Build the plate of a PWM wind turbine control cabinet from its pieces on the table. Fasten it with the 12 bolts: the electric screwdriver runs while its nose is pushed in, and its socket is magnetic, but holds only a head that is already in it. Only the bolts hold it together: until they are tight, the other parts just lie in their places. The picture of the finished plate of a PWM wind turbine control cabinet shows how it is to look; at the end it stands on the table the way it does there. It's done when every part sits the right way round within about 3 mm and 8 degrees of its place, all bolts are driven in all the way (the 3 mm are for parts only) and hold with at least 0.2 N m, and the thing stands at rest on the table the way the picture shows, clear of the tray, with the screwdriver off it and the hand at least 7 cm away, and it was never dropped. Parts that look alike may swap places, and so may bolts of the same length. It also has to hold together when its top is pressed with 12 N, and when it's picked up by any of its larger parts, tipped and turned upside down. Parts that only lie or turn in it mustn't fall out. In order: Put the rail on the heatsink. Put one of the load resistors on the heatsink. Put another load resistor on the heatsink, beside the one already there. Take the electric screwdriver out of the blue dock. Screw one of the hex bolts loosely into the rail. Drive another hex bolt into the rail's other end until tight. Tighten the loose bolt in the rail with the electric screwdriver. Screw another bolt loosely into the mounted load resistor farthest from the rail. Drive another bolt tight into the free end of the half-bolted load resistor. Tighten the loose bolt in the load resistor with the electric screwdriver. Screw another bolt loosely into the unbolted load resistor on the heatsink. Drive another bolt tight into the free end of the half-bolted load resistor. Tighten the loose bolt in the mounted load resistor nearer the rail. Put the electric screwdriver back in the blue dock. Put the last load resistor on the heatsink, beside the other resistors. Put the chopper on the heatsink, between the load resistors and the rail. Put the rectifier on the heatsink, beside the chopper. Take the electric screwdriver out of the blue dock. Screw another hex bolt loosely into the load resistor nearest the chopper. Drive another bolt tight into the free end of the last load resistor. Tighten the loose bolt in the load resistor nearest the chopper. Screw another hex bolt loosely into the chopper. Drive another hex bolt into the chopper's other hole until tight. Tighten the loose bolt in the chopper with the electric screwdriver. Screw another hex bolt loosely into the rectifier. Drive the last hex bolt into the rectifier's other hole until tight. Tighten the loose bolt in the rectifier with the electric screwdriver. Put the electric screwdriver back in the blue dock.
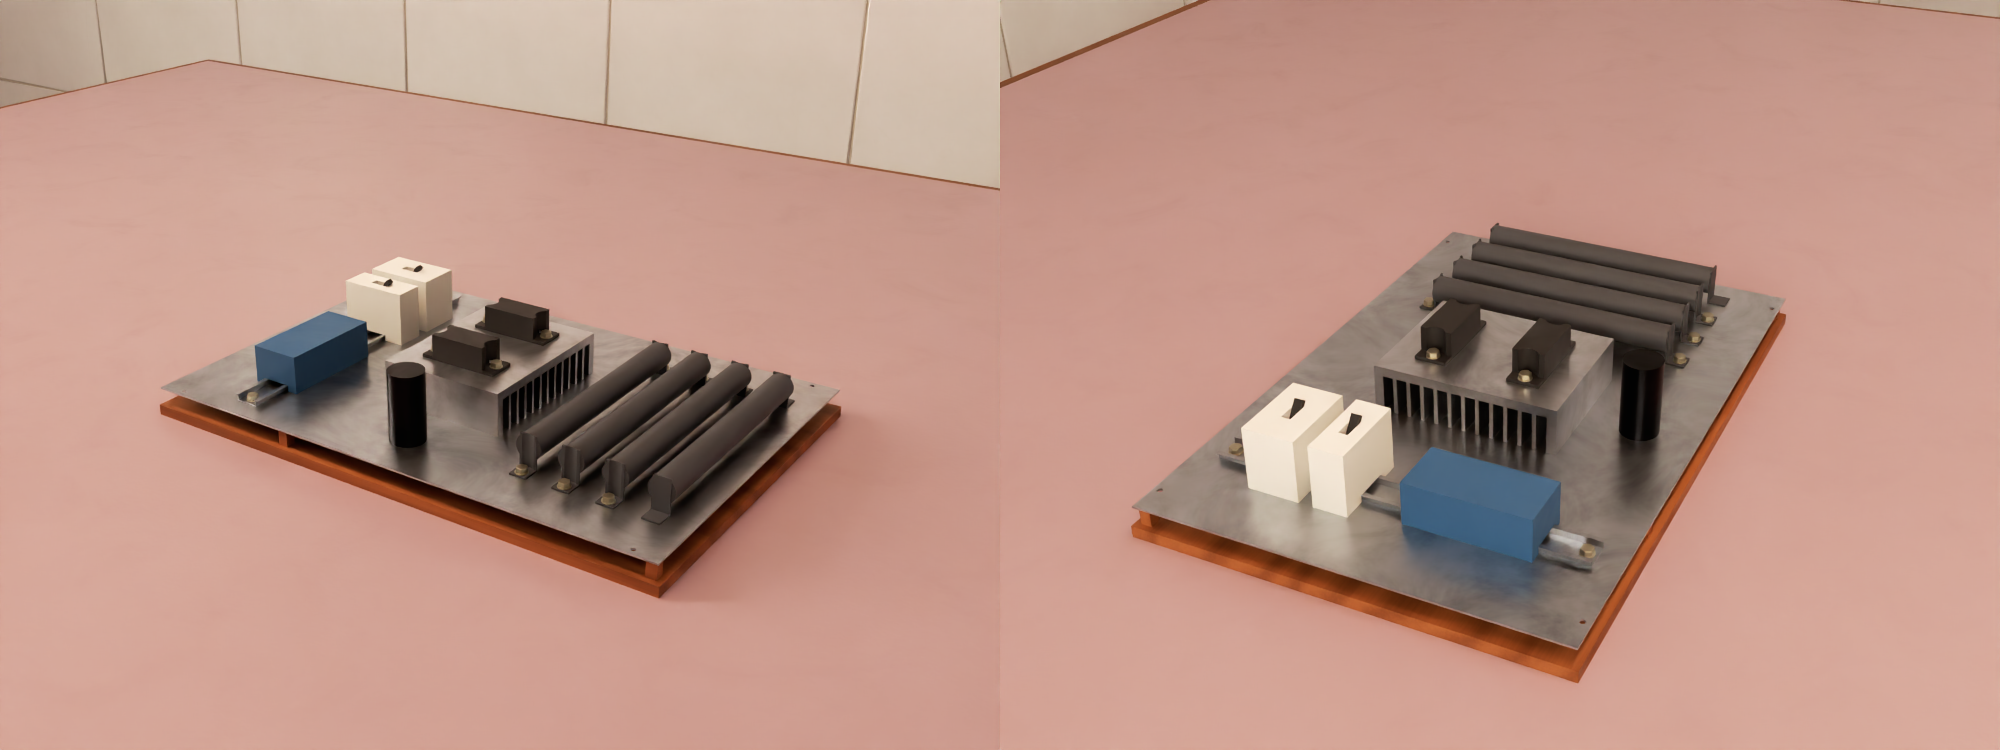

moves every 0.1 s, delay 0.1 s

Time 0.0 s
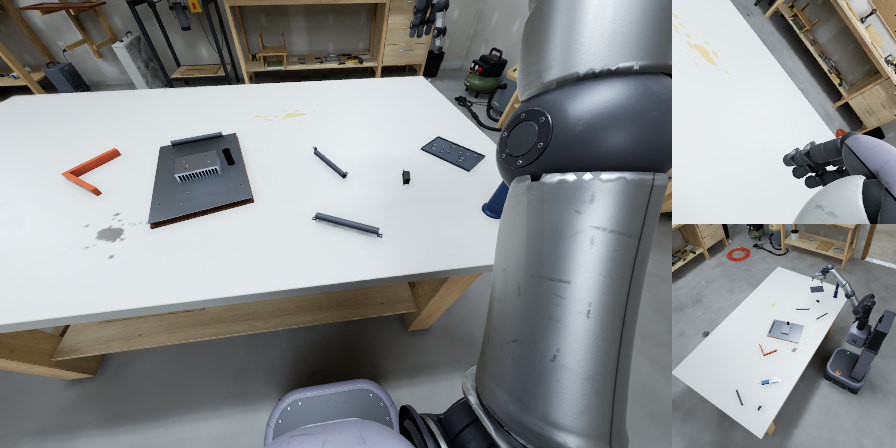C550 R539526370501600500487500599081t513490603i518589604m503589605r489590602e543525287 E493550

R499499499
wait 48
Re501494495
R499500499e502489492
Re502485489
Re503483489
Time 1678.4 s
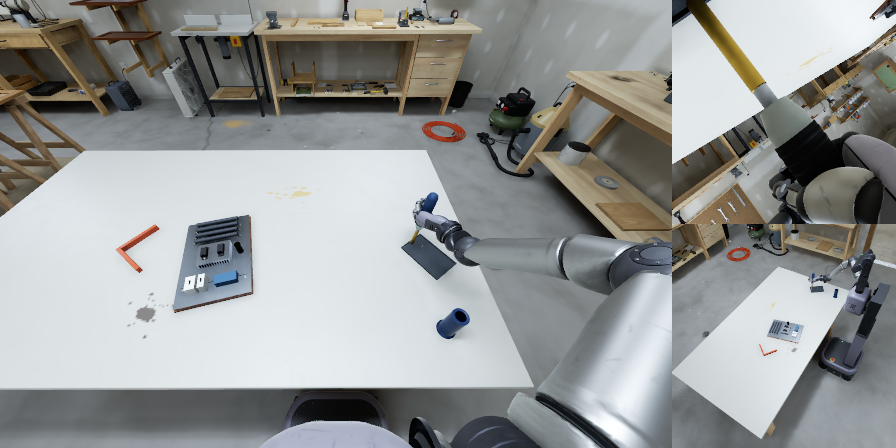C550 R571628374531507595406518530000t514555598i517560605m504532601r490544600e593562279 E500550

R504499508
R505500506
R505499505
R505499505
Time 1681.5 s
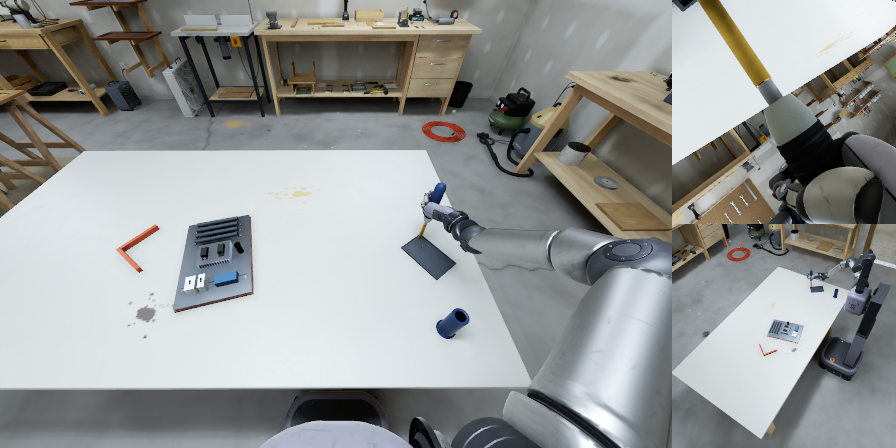C550 R579629382534508594407518532000t514555598i517560605m504532602r490544600e592566282 E500550

R497493498500499500500
R497492497
R497490496
R498491496
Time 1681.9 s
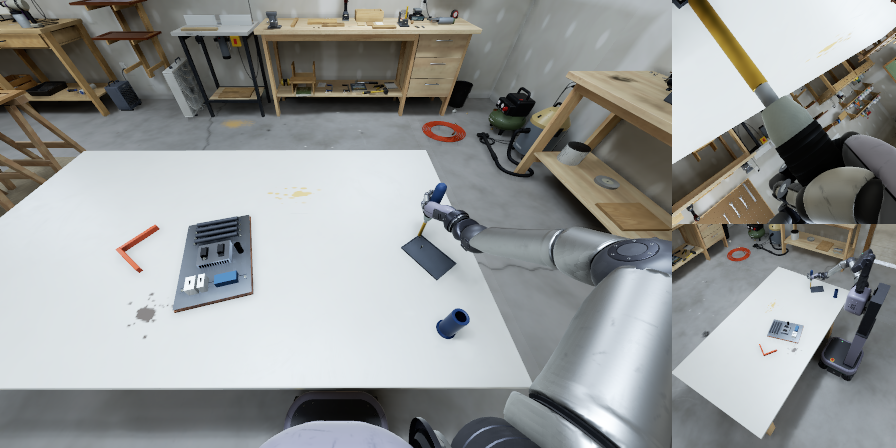C550 R579628382533508594407519531000t514555598i517560605m504532601r490544600e592565281 E500550

hold
hold
hold
hold
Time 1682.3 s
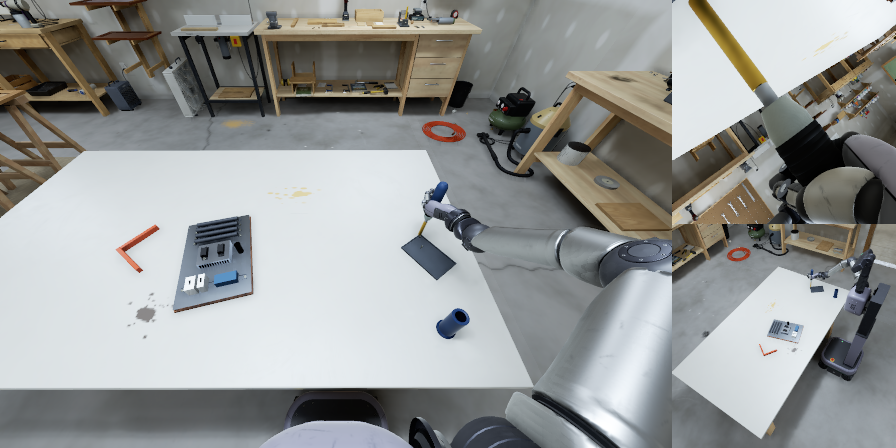C550 R579626381533508594407518531000t514555598i517560605m504532601r490544600e592563280 E500550

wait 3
Re496496504
Re489490509
Re482485514
Re478484516
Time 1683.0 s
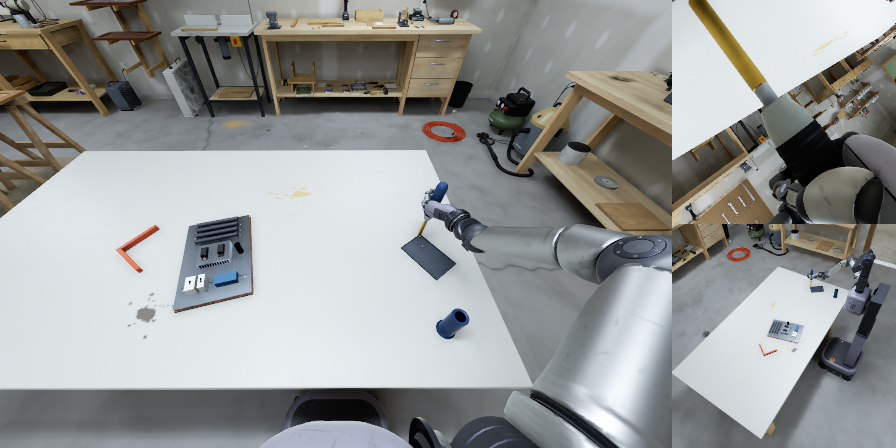C550 R579626381533508594407518531000t514555598i517560605m504532601r490544600e591563281 E500550

hold
hold
hold
hold
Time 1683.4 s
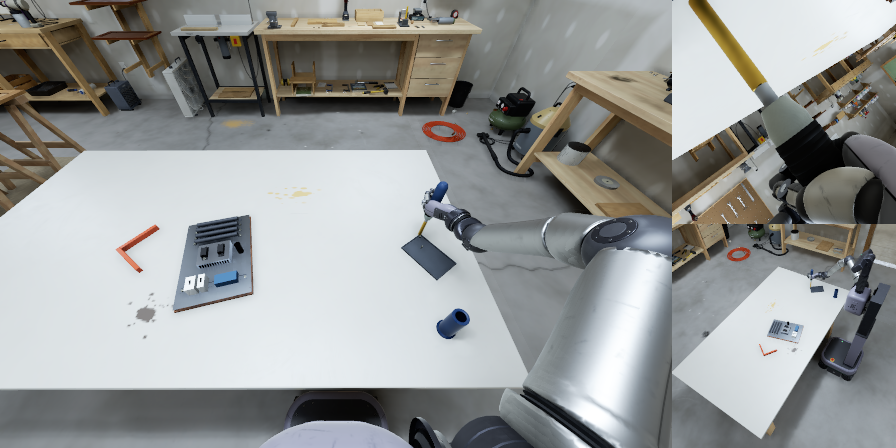C550 R579626381533508594407518531000t514555598i517560605m504532601r490544600e586559285 E500550

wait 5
R499498499499500500500
R498499498499499500500
R497499497498496498500
R495501494497493497500
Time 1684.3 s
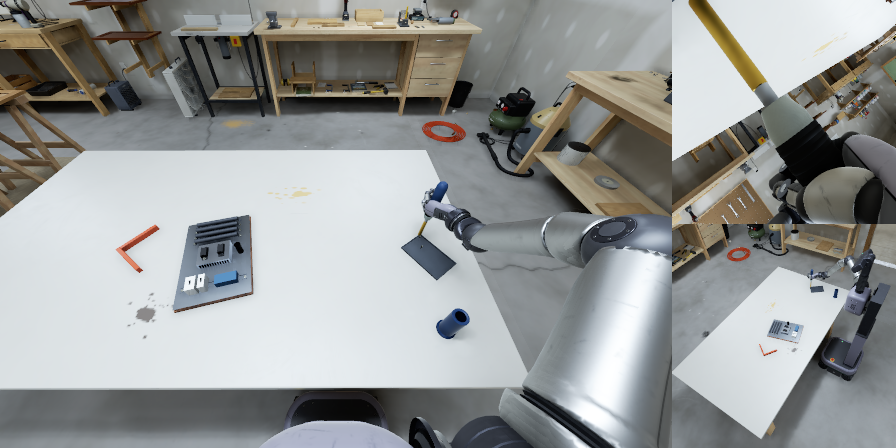C550 R579626381532508594407519530000t514555598i517560605m504532601r490544600e586558285 E500550

R493501491495488495500
R491502488494484493500
R489503486492481491500
R488504484492479490500
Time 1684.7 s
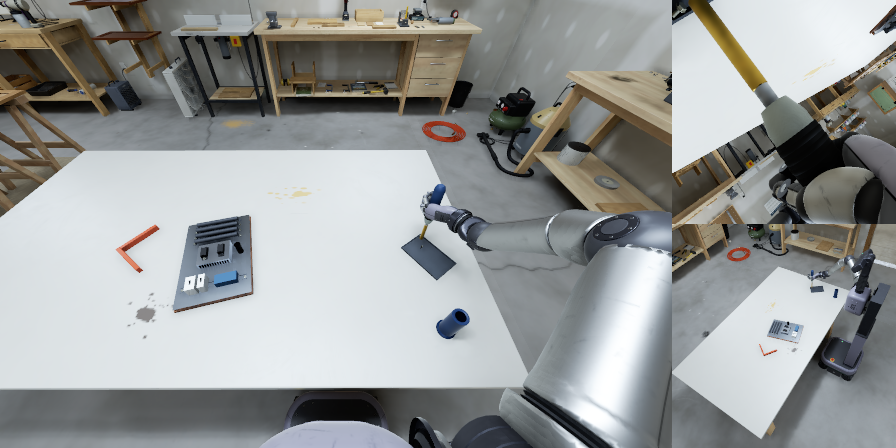C550 R576627378520511597405525517000t514555598i517560605m504532601r490544600e585557285 E500550

R488504484491478490500
R488503485491478490500
R488504485491478490500m501496498
R487504484491478490500
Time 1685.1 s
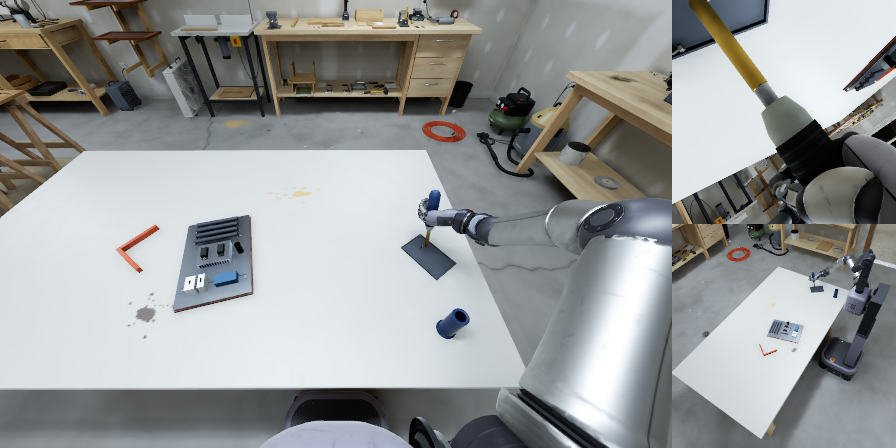C550 R572629374498519598407536491000t514555598i517560605m504532601r490544600e582553287 E500550

R487504484492478490500
R488504484492478489500
R488504485494478488500
R487503485495478488500
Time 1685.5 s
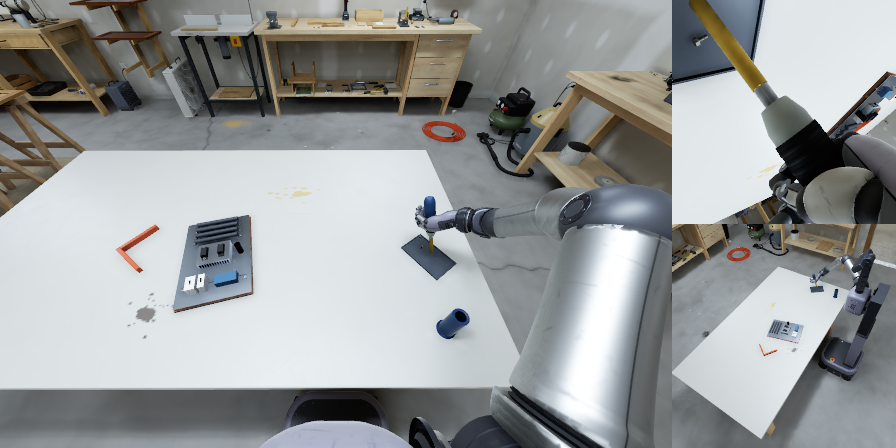C550 R568631369477529593417545466000t514555598i517560605m504532602r490544600e576552290 E500550

R487503486497478487500
R487504486498478487500
R487504486499478487500
R487504486499478487500
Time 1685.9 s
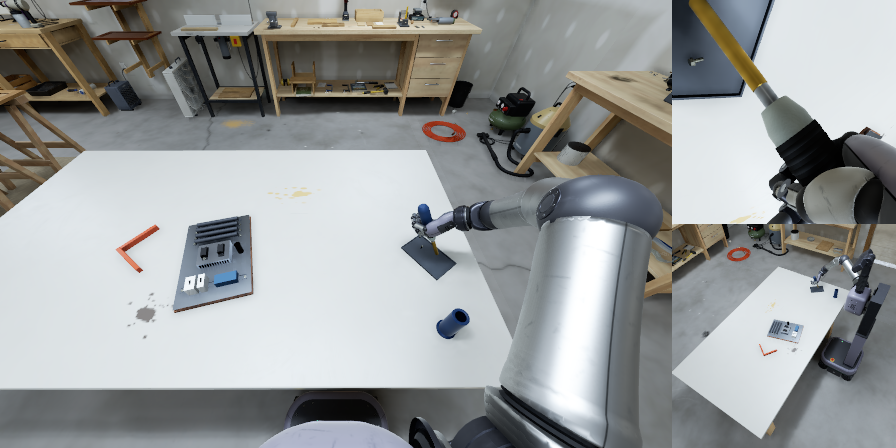C550 R563633364460536584435554447000t514555598i517560605m504532602r490544600e571551293 E500550

R487504486500478487500
R487503486500478487500
R487503486500478487500
R487503486500478487500
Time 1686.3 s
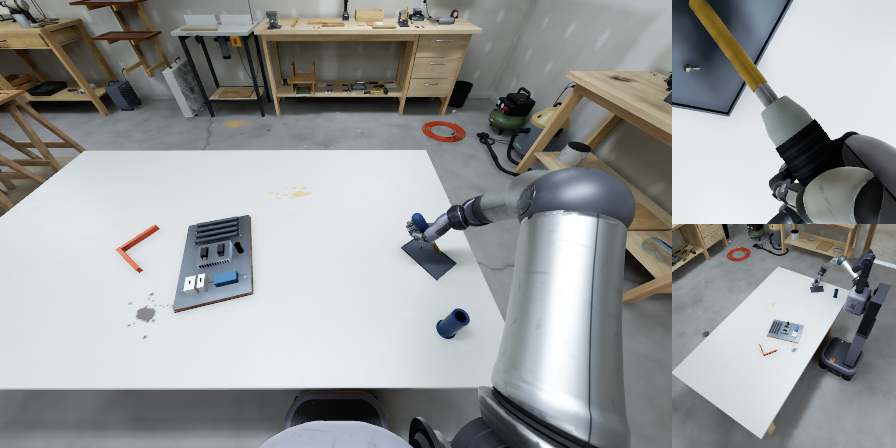C550 R559635360446542573458561433000t514555598i517560605m504532602r490544600e566550295 E500550

R487504486501478487500
R486504487502479487500
R486504486503479487500
R486504486505478488500
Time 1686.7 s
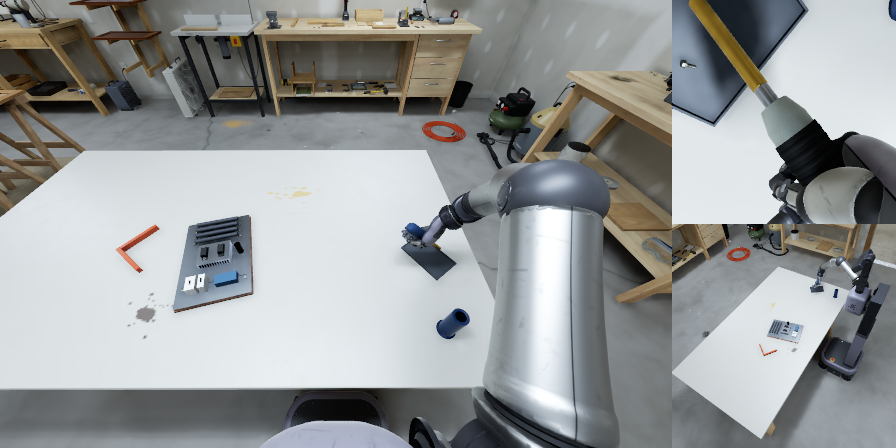C550 R555637356437550560483566427000t514555598i517560605m504532602r490544600e560549296 E500550

R486504486506478488500
R486505486507478489500
R486505486507478489500e486491498
R487505486507478489500
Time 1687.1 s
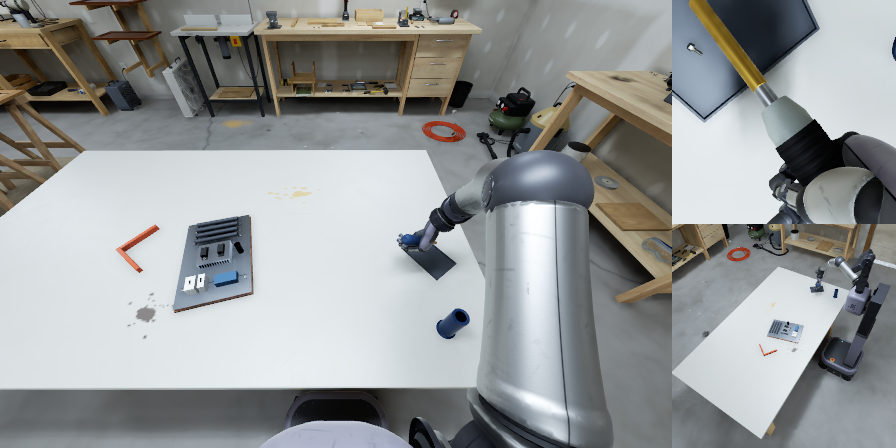C550 R550639351431554547509572431000t514555598i517560605m504532602r490544600e554546297 E500550

R488507487506479489500
R490510489506481490500m501495497e483497502
R492515492506483492500e482503505
R494520494505486493500
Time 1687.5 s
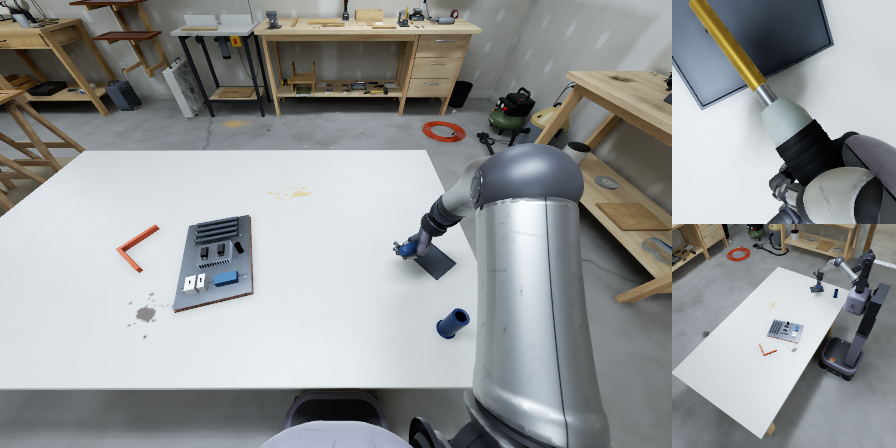C550 R547642347427559535532574441000t514555598i517560605m504532602r490544600e549544296 E500550

R497524496505488494500
R498526498504490495500
R499523499504492496500
R499519499503494497500
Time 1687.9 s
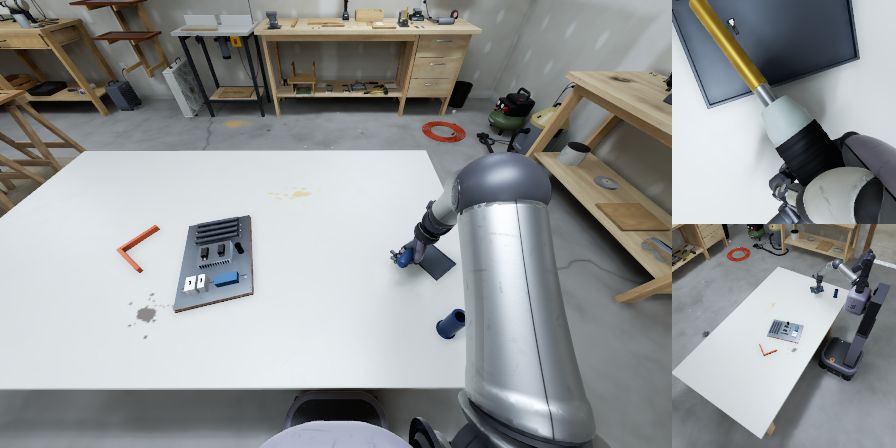C550 R546650346426561528544575450000t514555598i517560605m504532602r490544600e546548299 E500550

R499512499502496498500
R499507499
R499502499501499499500
hold
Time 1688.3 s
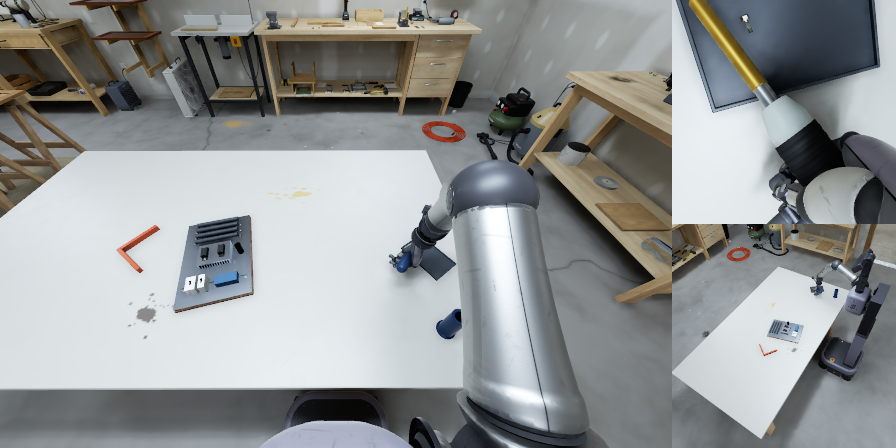C550 R546655346426562526547575454000t514555598i517560605m504532602r490544600e546551300 E500550

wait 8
R500499499
hold
R500499500
R500500500501499499500
R500501501
R500501502
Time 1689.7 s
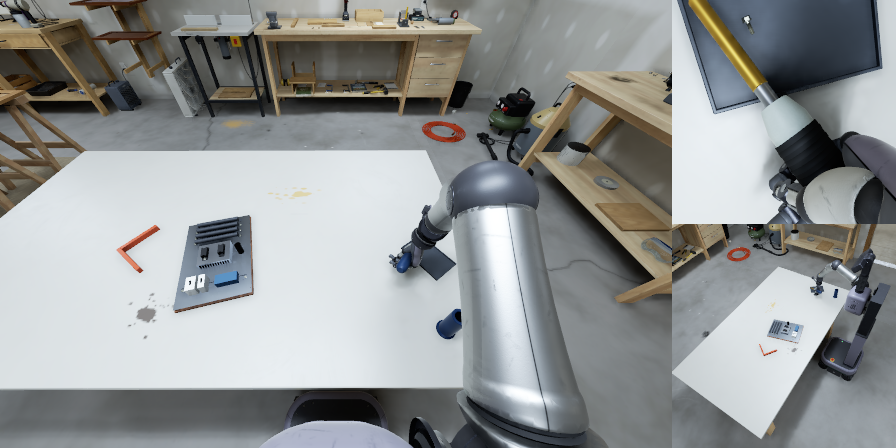C550 R546655347426562527547576455000t514555598i517560605m504532602r490544600e547552300 E500550

R499501503501499499500
R499501503
hold
R499500500500500500500
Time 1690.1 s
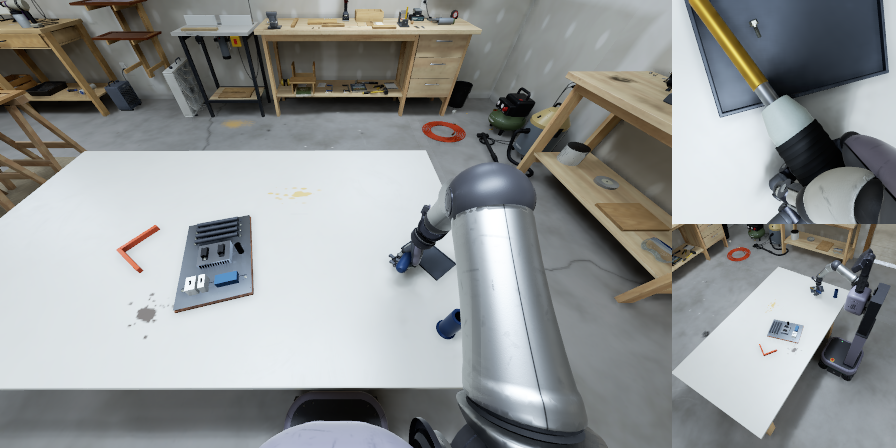C550 R546656348426562527548576456000t514555598i517560605m504532602r490544600e547553301 E500550

hold
hold
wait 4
R501498501
R502498502
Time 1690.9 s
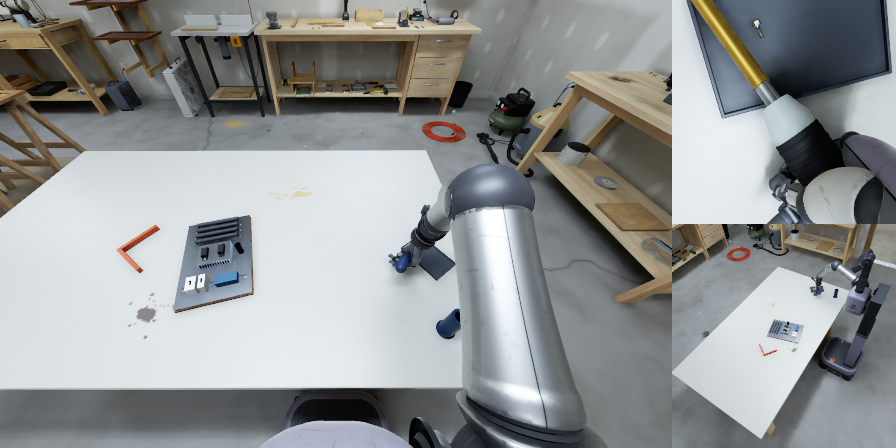C550 R546656348426562527548576456000t514555598i517560605m504532602r490544600e547553301 E500550

hold
R502499501
hold
R501499501
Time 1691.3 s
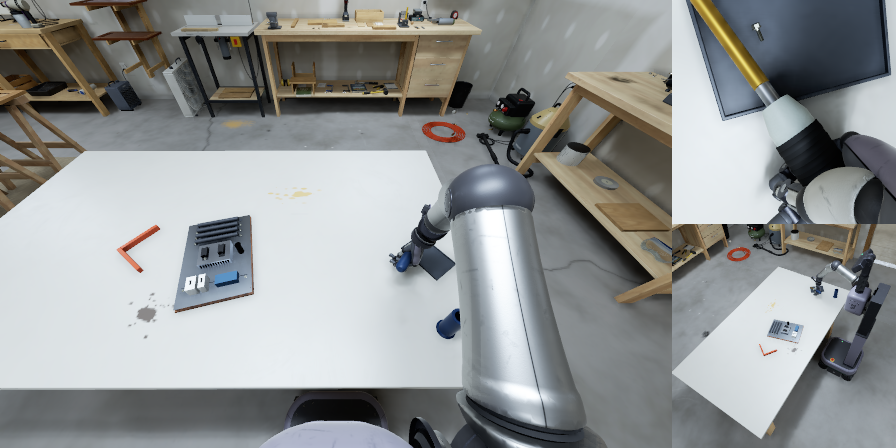C550 R547656348426562527548576456000t514555598i517560605m504532602r490544600e547553301 E500550

hold
hold
hold
R500499501
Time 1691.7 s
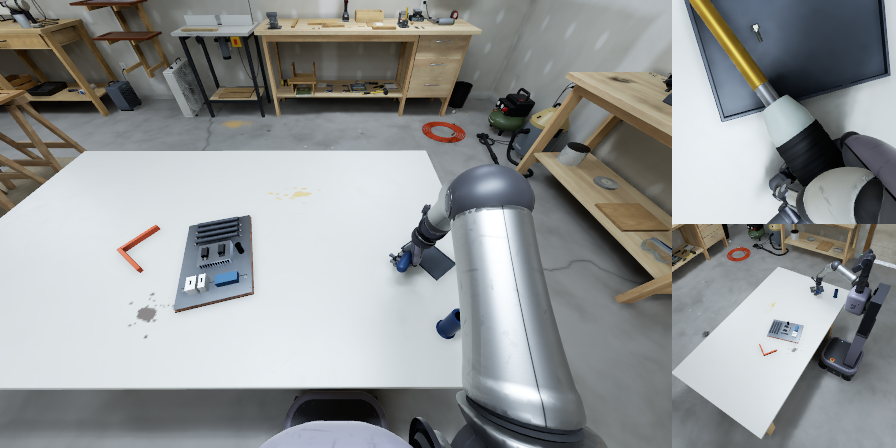C550 R547656348427562527548576456000t514555598i517560605m504532602r490544600e547553301 E500550

R498499500
R497498499501500501500
R496498500505502506500
R497498500508504509500
